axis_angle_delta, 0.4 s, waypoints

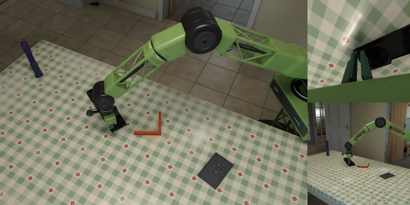R 1050 -30 25, 0 0 -100, 19 -98 0, 11. Base. Camera 979 693 1084, -12 -61 -78, -98 19 0

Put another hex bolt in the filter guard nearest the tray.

position: -0.1 0.0 1.2; gripper: 2.0
